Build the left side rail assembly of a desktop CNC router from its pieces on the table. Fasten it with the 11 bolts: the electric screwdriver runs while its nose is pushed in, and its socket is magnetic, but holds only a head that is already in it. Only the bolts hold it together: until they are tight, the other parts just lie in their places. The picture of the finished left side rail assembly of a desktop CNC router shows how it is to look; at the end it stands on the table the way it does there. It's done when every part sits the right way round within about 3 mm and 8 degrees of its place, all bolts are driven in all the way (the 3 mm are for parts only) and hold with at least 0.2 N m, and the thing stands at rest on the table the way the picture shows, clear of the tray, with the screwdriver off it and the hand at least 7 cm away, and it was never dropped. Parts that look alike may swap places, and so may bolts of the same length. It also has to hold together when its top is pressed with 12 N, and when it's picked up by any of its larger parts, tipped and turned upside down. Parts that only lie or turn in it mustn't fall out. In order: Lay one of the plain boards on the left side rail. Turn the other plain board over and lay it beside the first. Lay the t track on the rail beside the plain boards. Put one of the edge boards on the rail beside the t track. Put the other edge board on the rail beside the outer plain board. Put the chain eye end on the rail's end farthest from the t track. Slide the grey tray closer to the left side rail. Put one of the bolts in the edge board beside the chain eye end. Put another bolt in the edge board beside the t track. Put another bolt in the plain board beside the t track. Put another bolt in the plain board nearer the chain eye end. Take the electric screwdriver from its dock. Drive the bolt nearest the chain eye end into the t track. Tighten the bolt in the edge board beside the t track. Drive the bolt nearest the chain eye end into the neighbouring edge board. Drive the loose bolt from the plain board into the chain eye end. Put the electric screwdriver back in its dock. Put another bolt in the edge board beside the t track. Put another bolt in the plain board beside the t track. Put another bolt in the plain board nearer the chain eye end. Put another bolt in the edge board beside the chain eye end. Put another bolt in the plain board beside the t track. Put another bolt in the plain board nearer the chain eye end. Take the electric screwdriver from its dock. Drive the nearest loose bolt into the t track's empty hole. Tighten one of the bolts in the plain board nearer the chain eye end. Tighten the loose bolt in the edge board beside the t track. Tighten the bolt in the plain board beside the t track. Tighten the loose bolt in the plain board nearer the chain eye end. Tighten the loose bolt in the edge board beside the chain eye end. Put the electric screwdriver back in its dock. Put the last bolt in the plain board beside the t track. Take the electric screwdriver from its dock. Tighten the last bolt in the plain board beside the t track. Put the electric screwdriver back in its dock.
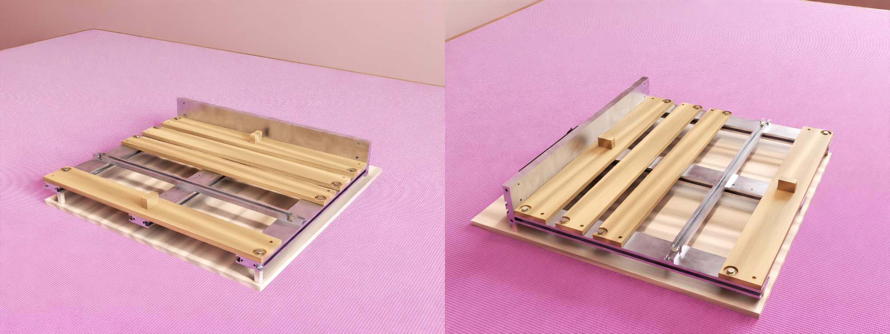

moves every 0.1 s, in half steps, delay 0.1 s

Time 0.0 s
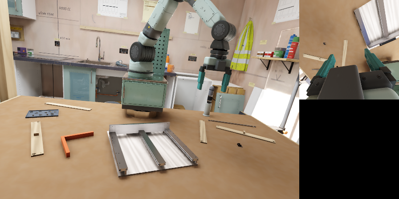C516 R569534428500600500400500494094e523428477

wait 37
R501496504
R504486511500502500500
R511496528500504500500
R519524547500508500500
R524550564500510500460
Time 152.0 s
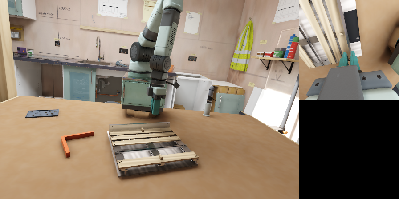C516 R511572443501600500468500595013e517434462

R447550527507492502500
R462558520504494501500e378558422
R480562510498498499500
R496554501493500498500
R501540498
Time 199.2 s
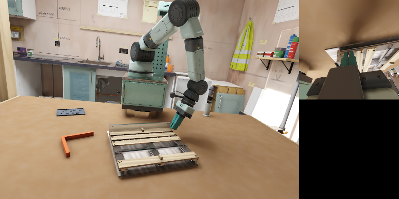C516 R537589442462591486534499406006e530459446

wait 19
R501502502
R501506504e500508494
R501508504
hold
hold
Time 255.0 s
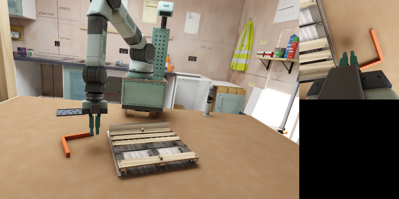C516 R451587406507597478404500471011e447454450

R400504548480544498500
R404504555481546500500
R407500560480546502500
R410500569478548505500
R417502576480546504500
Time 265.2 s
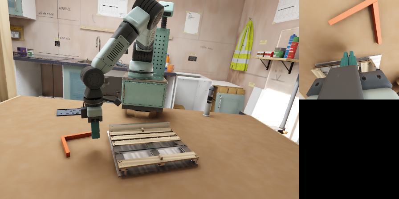C516 R458587398509600504464499593006e494466431

R571494419508502472500
R570496422508502472500
R566500428508502477500
R558504436506502479500
R546506446505502482500
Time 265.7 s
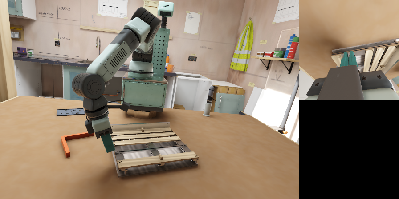C516 R477586378531594513465498594006e492479426

R533510463502500487500
R517516480500500494500
R508514491
R503508497
hold
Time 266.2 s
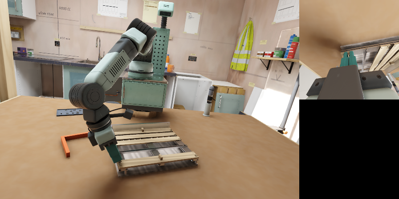C516 R483588371538591515466499594006e489489423

hold
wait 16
R498504501
R498508501
hold
hold
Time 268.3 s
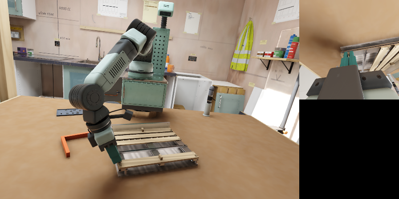C516 R483589371538591515466499594006e489489423

hold
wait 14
R500502500
hold
R500502500
hold
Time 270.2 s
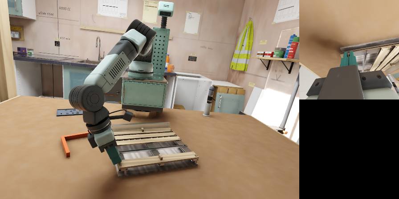C516 R483590371538591515466499594006e489490423

R500502500
hold
R500502500
hold
R500502500
R500502500
R500502500
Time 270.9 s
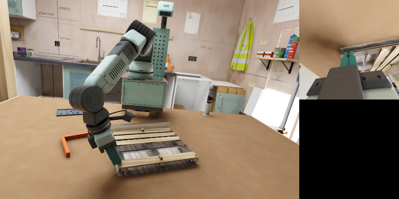C516 R483591371538591515466499594006e489490423

R500502500
hold
R500502500
hold
R500502500
hold
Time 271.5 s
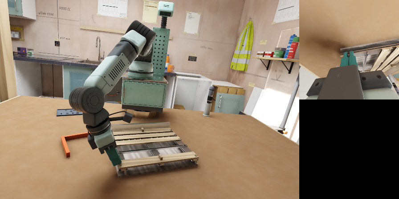C516 R483591371538591515466499594006e489490423

R500502500
hold
hold
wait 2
Re453484504
R500502500500500500514
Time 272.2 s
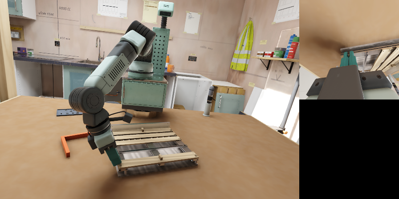C516 R483591371538591515466499594006e488491423

R500502500499500498505
hold
hold
hold
hold
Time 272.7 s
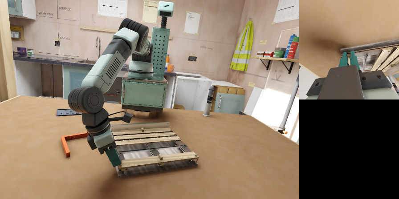C516 R482591371538591514466500594011e482488424

hold
hold
hold
hold
hold
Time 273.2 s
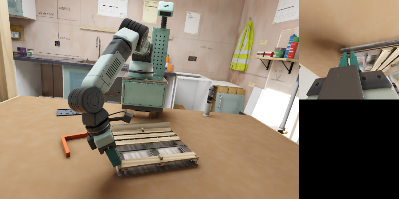C516 R482591371538591514466500594011e482488424

hold
hold
hold
hold
hold
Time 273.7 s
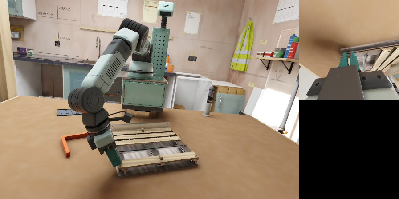C516 R482591371538591514466500594011e482488424

hold
hold
hold
hold
hold
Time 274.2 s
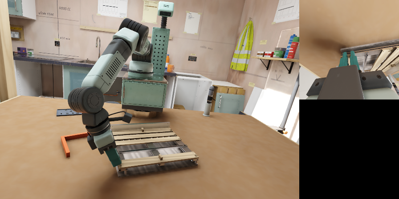C516 R482591371538591514466500594011e482488424

hold
hold
R500494500
R498476501
R490464507499502502500
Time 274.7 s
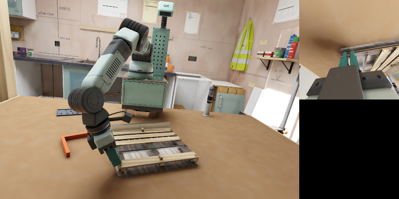C516 R483591371538591514466499594011e482488424

R472466532497506511500
R454480556495510518500
R439490575492512523500
R434498583494514527500
R433504588494514529500
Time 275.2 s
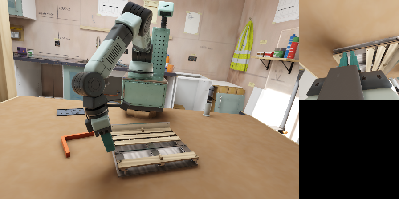C516 R474585381528596508472500596011e484472428

R431506590494514529500
R431504588494514529500e506458521
R432502586496512528500
R430504591496514528500
R430506591498514528500
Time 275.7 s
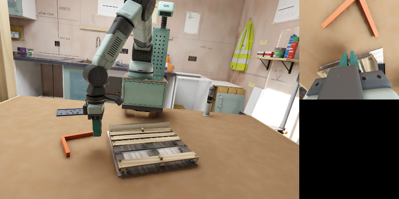C516 R455586405503600501485500599011e485458435

R430506591498514528500
R431506588498514528500
R432504586501514529500
R432502586501512529500
R432502586501512529500
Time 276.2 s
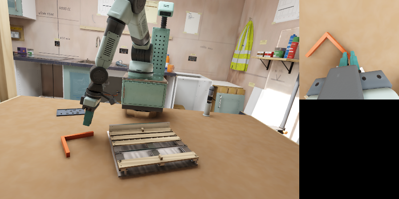C516 R436587429478597499498500600011e474453439

R432502586502514529500
R433502588502514529500
R431502590502514529500
R433502588502514527500
R430500593504514528500
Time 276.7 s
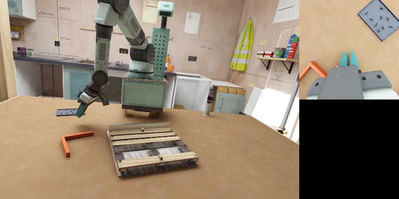C516 R418588452453588505510500599011e456455444

R433500590504514528500
R439502586504514528500
R442504583506512525500
R450506574507510523500e454552501
R457508565506510519500
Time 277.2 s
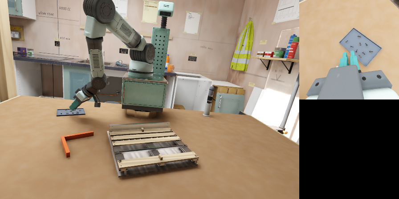C516 R401588476434574515523500597011e443466444

R465510550505508515500
R480514529503504510500
R490514516
R496508507
hold
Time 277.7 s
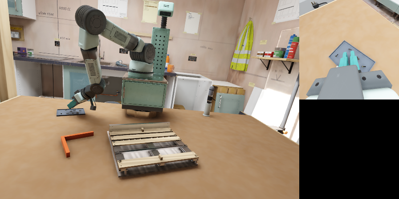C516 R393591487427565521528500596011e435477445

hold
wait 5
R501506502501502502500
R501514502
R501520502501500502500
R501518502
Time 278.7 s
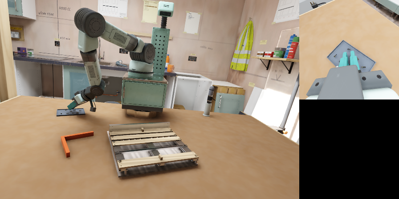C516 R393594488427564522529500596011e435479444

R500512500
hold
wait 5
R500502500
hold
hold
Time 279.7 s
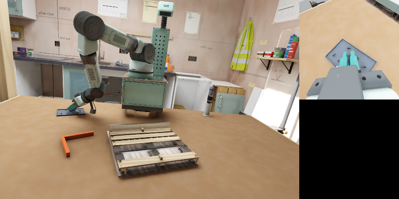C516 R393596488426564522529500596011e434483443

R500502500
hold
hold
R500502500
hold
hold
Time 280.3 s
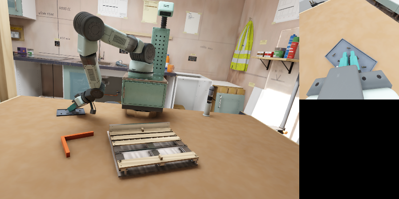C516 R393596488426564522529500596011e434483443

R500502500
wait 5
Re525512478
hold
R500502500500500500489
hold
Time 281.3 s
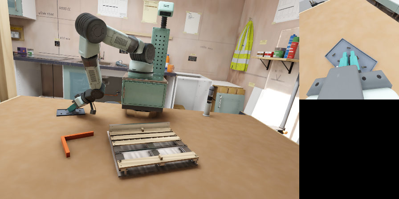C516 R393597488426564522529500596011e437485440

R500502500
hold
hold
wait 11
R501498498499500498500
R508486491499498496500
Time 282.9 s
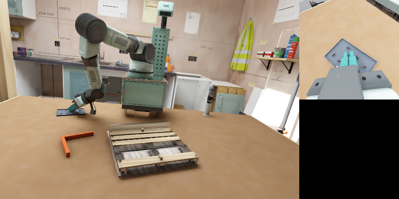C516 R393597488426564522529500596006e437485440

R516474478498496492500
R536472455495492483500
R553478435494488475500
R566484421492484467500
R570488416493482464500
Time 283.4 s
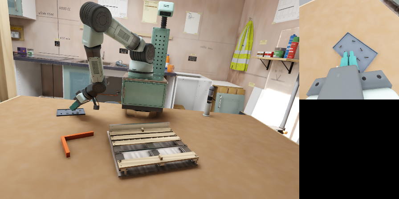C516 R400591479434573516523500597007e442472442

R575490412495482464500
R577492411495482464500
R579494409495482462500
R576498414496482461500
R577498411499482463500
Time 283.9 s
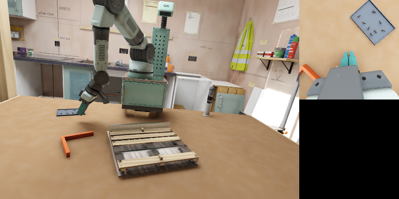C516 R421588456459591503507500600006e453454446

R577496411501482462500
R577496411501482462500
R576496414501482464500
R578496413503482463500
R577494416505482463500
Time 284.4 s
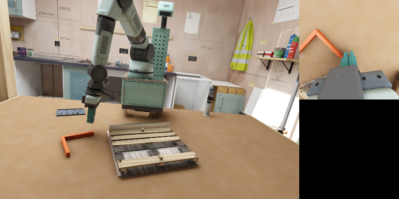C516 R442587432492600499490500599006e462450445

R577492418505482463500
R576492420506484465500
R569496426506486467500
R563498433508486470500
R554502444507488475500
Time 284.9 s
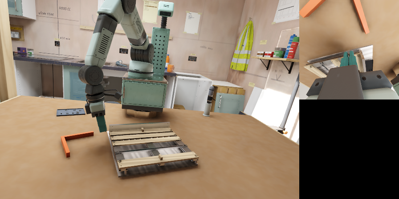C516 R462585411524597507474500596006e465456440

R543506457506490479500
R525514473504494486500
R511518488
R503512497
hold
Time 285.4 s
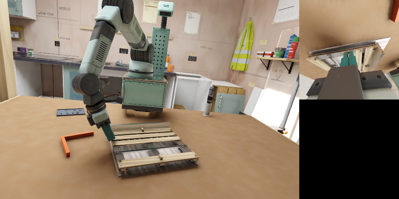C516 R472588401538591514466499594006e465466434

R499500498
hold
R500500500
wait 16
R500504500
R500510500
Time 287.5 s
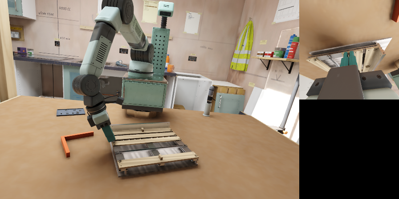C516 R472588401538591514466500594006e465466434

R500510500
hold
hold
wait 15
R500502500
hold
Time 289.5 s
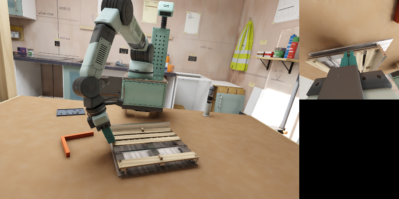C516 R472590401538591514466500594006e465467434

hold
R500502500
hold
hold
R500502500
hold
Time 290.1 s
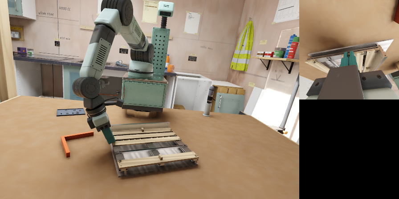C516 R472590401538591514466500594006e464467433

hold
R500502500
hold
hold
R500502500
hold
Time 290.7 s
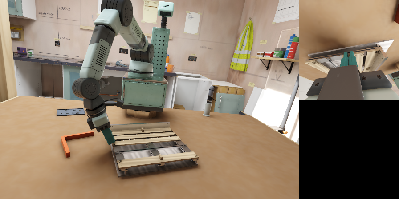C516 R472591401538591514466500594006e464468433

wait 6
R500500500500500500514
R500500500500500500505
hold
hold
hold
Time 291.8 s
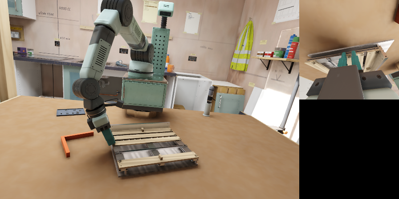C516 R472591401538591514466500594012e464468433

hold
hold
hold
hold
hold
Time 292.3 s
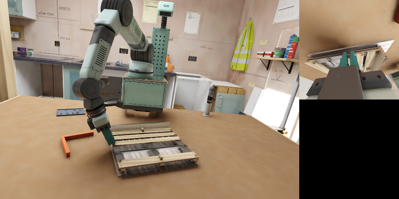C516 R472591401538591514466500594011e464468433

hold
hold
hold
hold
hold
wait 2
